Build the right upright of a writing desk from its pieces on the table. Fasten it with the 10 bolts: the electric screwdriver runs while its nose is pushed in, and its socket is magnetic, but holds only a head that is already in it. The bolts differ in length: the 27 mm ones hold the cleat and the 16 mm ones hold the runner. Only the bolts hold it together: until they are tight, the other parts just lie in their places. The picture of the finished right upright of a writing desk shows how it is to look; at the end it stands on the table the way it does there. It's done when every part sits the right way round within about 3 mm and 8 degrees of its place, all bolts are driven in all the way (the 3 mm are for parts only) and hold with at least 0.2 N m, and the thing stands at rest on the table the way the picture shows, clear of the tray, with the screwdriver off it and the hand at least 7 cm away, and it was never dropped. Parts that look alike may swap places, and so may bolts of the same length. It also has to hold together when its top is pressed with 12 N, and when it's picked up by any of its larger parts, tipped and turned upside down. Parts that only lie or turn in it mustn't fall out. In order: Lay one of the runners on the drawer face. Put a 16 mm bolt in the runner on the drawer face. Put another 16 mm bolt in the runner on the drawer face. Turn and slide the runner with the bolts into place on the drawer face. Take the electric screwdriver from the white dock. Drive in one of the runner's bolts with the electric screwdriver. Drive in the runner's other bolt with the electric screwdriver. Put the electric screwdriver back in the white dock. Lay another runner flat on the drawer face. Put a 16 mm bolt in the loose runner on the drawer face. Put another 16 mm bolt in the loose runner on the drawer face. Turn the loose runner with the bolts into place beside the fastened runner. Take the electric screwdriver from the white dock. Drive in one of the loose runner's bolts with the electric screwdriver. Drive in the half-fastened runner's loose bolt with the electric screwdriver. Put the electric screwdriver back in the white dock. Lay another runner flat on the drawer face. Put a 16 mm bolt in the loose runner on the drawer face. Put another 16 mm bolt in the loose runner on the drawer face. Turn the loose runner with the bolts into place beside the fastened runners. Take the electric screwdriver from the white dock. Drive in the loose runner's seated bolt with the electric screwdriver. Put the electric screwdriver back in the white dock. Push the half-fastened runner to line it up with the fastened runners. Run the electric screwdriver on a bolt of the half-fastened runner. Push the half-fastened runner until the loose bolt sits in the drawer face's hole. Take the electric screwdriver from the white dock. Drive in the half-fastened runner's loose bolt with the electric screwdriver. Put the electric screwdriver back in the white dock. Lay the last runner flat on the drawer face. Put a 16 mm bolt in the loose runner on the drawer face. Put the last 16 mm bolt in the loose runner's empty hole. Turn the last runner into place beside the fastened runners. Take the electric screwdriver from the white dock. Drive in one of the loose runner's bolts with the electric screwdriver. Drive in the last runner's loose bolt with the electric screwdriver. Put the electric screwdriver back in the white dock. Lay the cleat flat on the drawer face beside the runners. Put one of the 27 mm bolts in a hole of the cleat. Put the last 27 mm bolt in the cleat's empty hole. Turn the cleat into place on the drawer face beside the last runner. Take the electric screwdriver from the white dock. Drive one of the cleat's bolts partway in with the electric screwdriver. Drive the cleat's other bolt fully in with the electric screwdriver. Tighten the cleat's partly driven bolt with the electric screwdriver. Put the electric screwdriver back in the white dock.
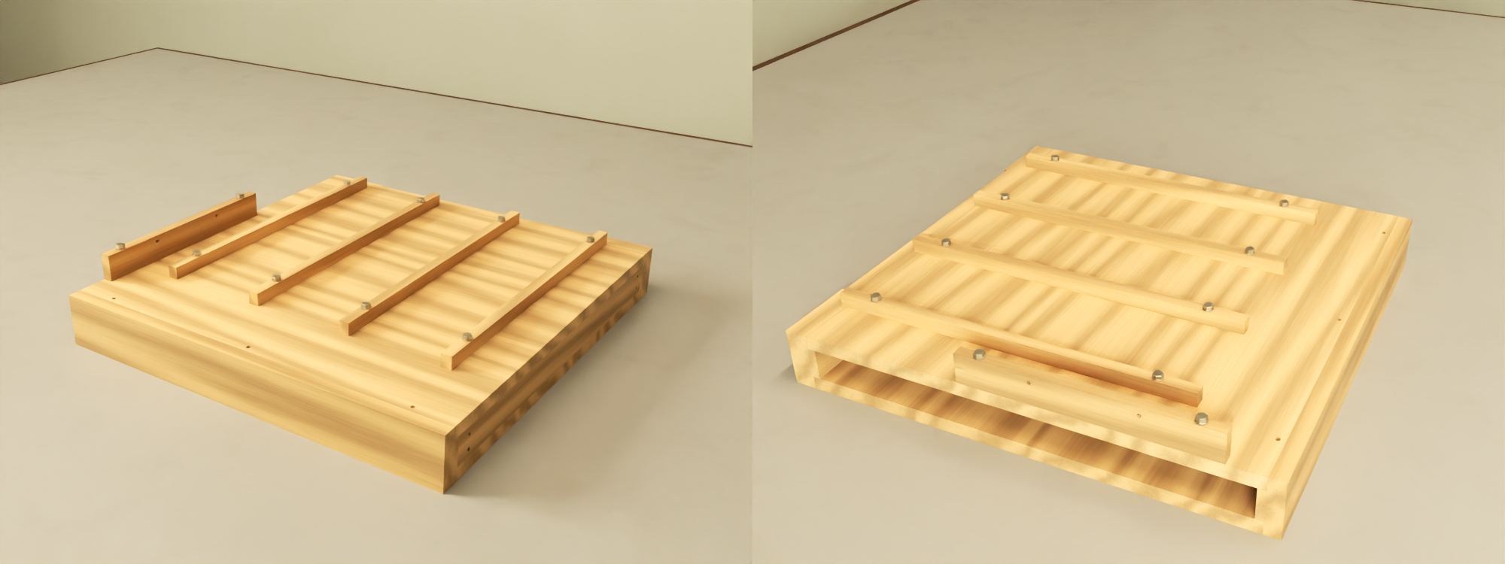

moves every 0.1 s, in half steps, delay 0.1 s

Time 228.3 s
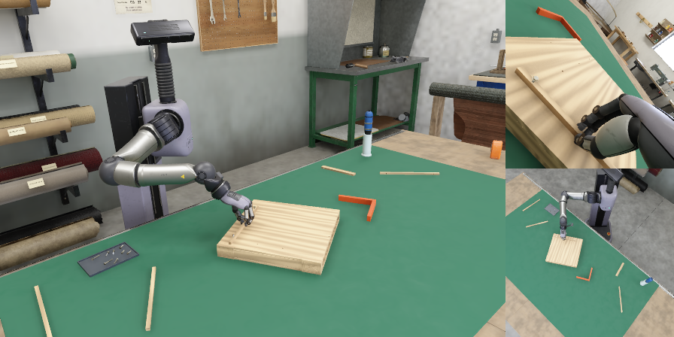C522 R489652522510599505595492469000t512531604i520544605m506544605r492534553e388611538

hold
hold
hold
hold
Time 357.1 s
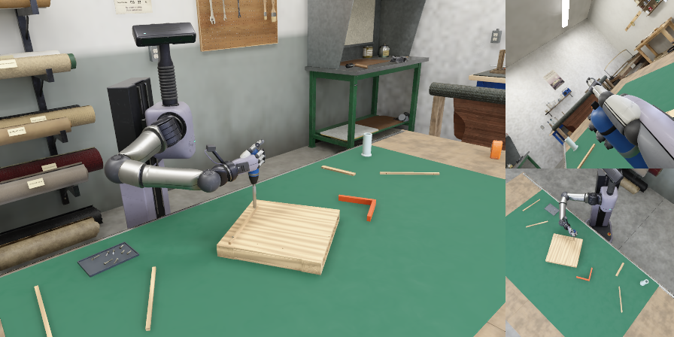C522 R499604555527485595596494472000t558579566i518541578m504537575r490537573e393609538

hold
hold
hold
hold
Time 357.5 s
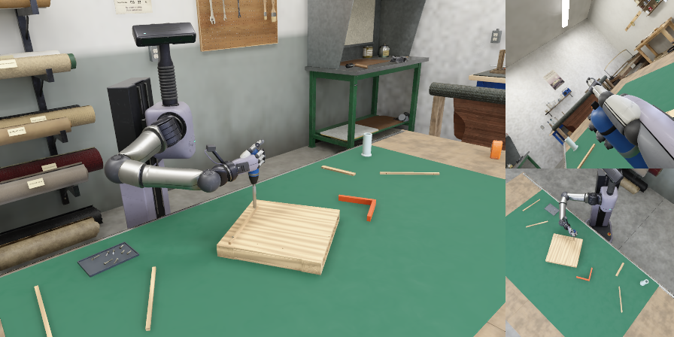C522 R499604555527485595596494471000t558579566i518541578m504537575r490537573e393609538

hold
hold
hold
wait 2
R501506503
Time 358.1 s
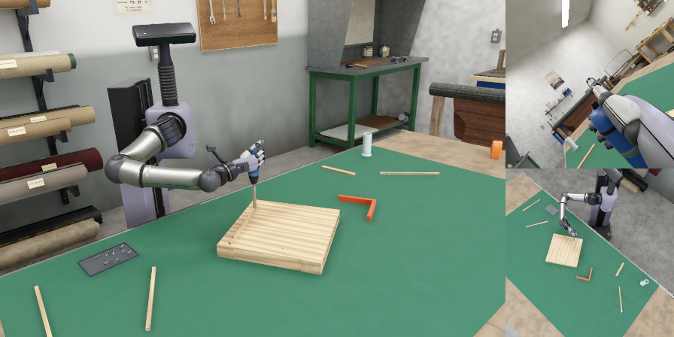C522 R499604555527485595596494471000t558579566i518541578m504537575r490537573e393609538

hold
hold
hold
hold
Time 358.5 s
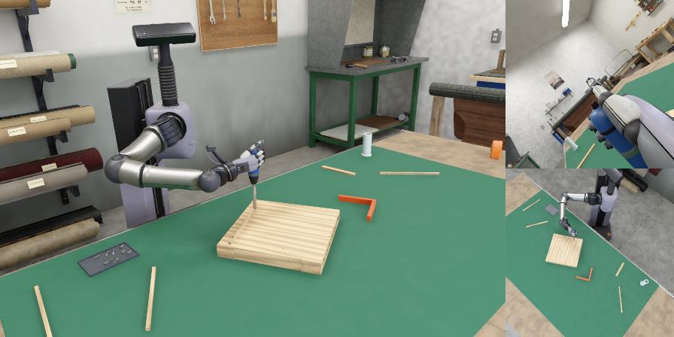C522 R499604556527485595596493472000t558579566i518541578m504536575r490537573e393609538

hold
R500504500
hold
hold
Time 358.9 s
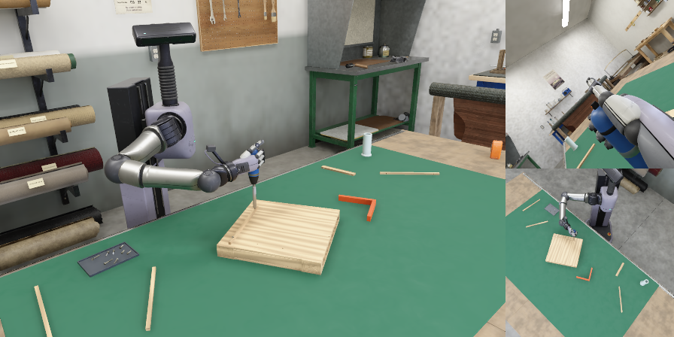C522 R499604556527485595596493472000t558579566i518541578m504536575r490537573e393609538

hold
R502504501
hold
hold
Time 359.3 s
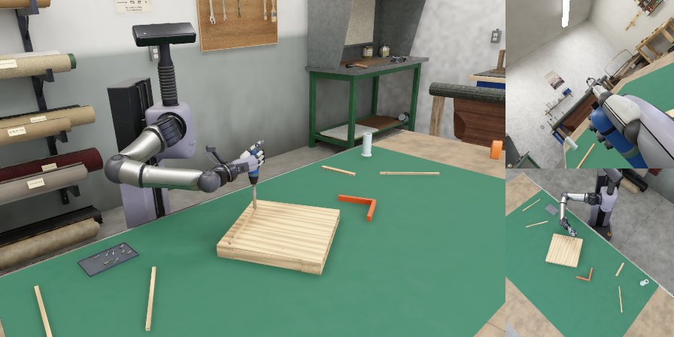C522 R499604556527485595596493472000t558579566i518541578m504536575r490537573e393609538

hold
hold
hold
hold
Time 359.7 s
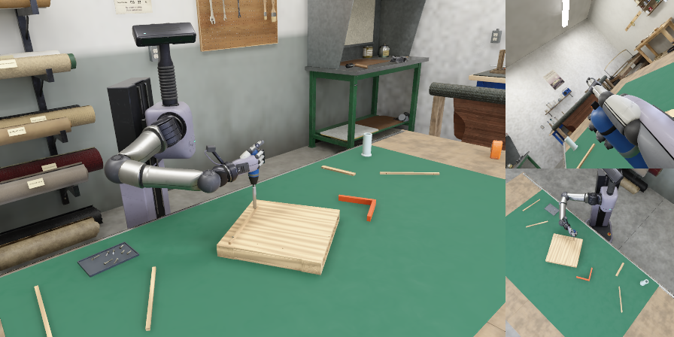C522 R499604556527485595596494472000t558579566i518541578m504536575r490537573e393609538

hold
hold
hold
hold
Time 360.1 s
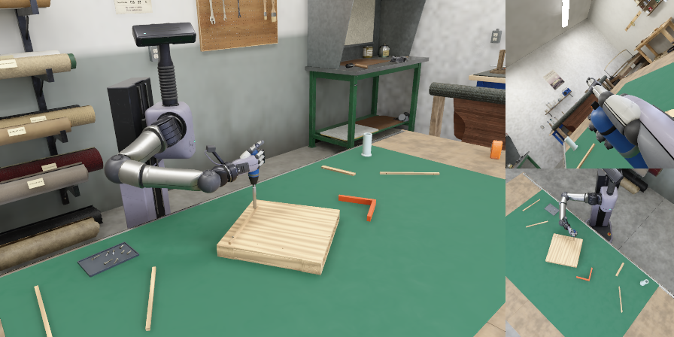C522 R499604556527485595596494472000t558579566i518541578m504537575r490537573e393609538

hold
hold
Ri500499496m500500497r500499497
Ri500498496m500499496r500499496
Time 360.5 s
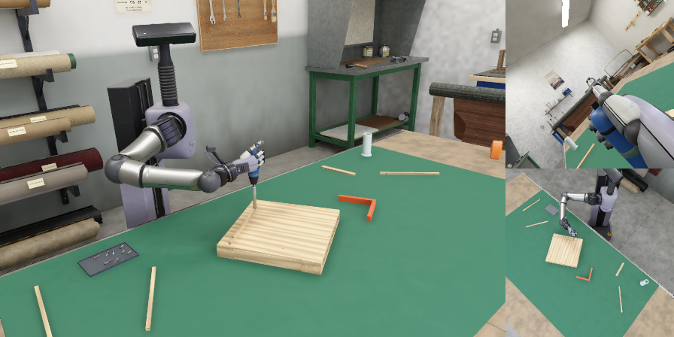C522 R499604556527485595596494471000t558579566i518541578m504537575r490537573e393609538

Ri500497495m500499495
hold
Ri500497493m500498492r500498494
hold
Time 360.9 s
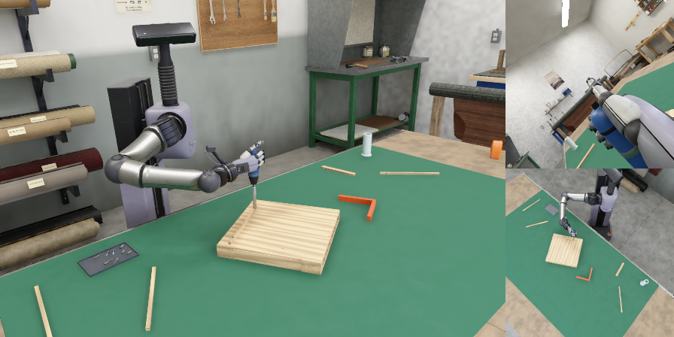C522 R499604556527485595596494471000t558579566i518541578m504536575r490537573e393609538

hold
Rm500499492
hold
Ri500497493
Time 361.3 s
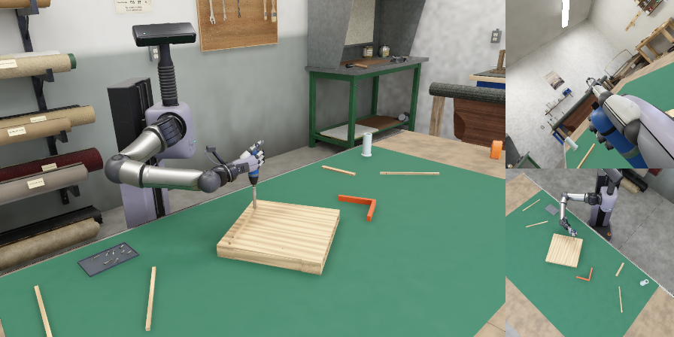C522 R499604556527485595596493472000t558579566i518540578m504535574r491536572e393610538

hold
R500506500
hold
hold
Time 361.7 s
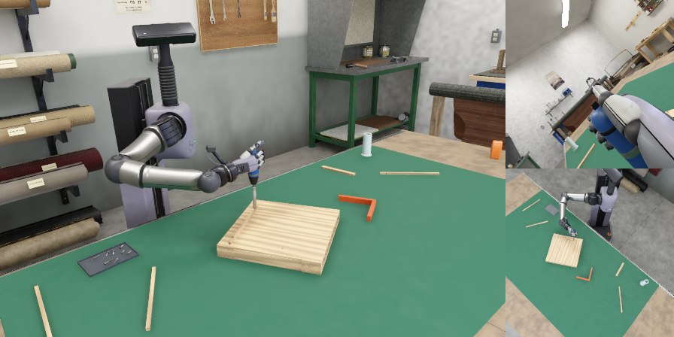C522 R499604556527485595596493472000t558579566i518540577m504535574r491536572e393610538

hold
hold
hold
hold
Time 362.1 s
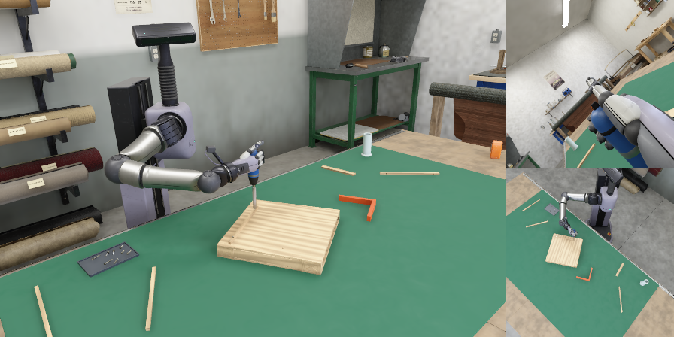C522 R499605556527485595596493472000t558579566i518540577m504535574r491536572e393610538

hold
hold
hold
R502504501
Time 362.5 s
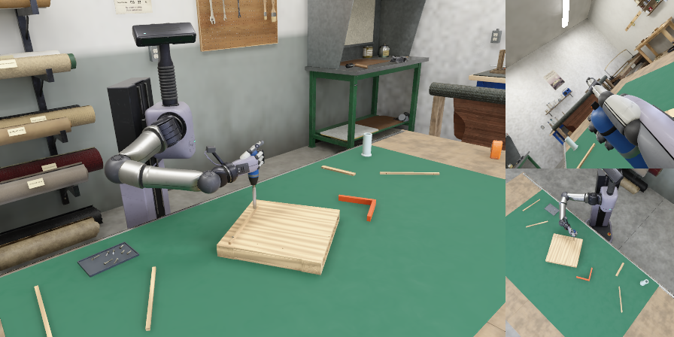C522 R499605556527485595596493472000t558579566i518540577m504535574r491536572e393610538

R502506501e500508500
hold
hold
hold
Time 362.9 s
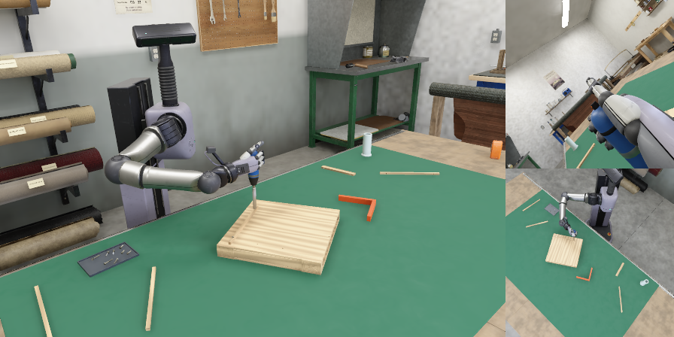C522 R499605556527485595596493472000t558579566i518540577m504535574r491536572e393610538

hold
hold
hold
hold
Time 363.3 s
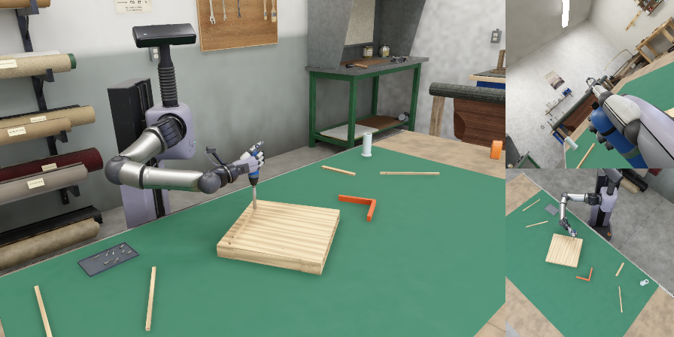C522 R499605556527485595596493472000t558579566i518540577m504535574r491536572e393611538

hold
hold
R502504501m500499492
Ri500498493m500499492r500499494
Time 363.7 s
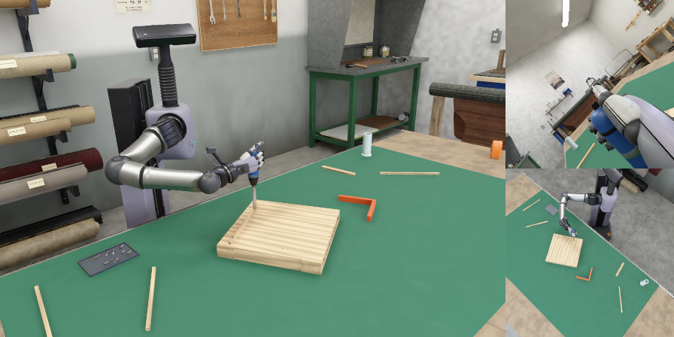C522 R499605556527485595596493472000t558579566i518538577m504534573r491535572e393611538

hold
R500504500
hold
hold
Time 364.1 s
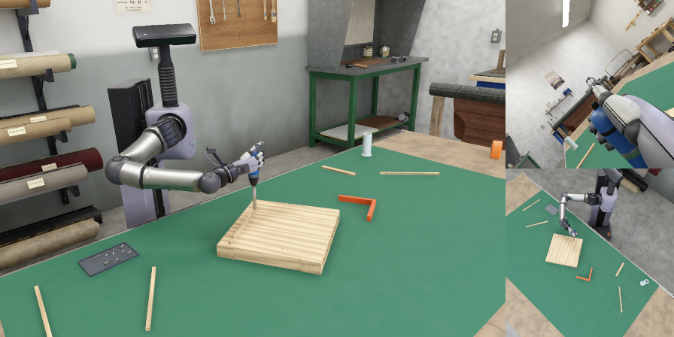C522 R499605556527485595596493472000t558579566i518539577m504534573r491535572e393611538

hold
hold
hold
R503500499
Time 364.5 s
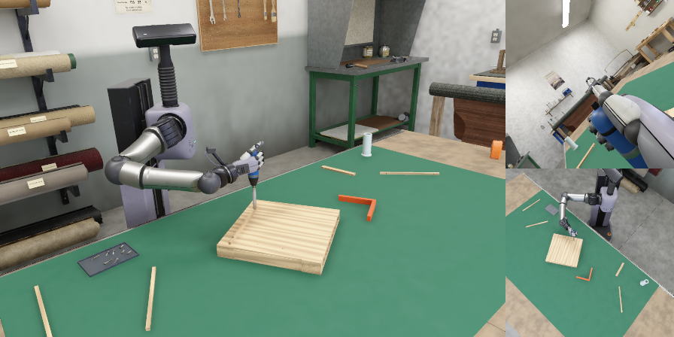C522 R499605556527485595596493472000t558579566i518539577m504534573r491535572e393611538

R503488499e500488500
R502478501e500476500
R500474500
hold
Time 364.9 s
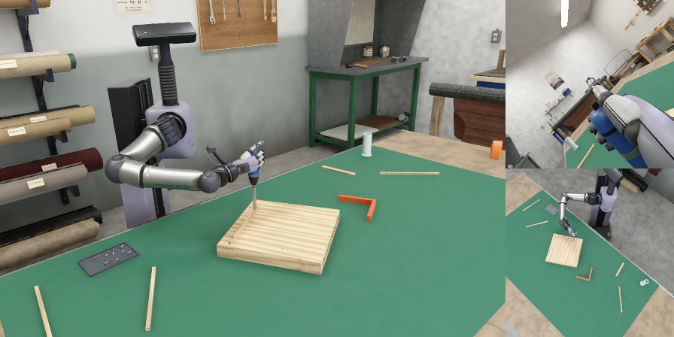C522 R499604555527484595596494471000t558579566i518538577m504534573r491535571e393609538

R498486504r500499494
hold
hold
Rr500499494
hold
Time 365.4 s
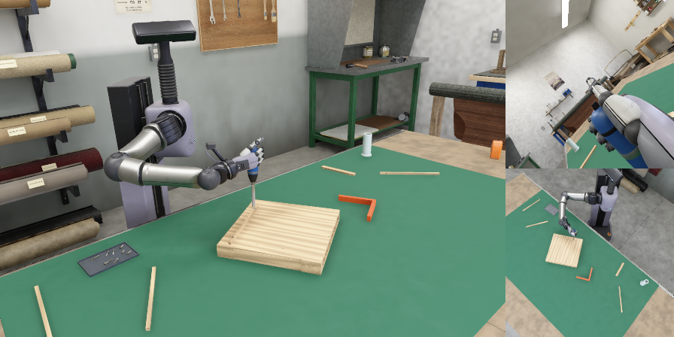C522 R499602555527484595596494471000t558579566i518538577m504533573r491534571e393608538

hold
hold
Ri500498494m500500493r500499495
hold
Ri500499495m500500494r500499496
hold
hold
hold
hold
hold
Rm500500494
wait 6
E509501
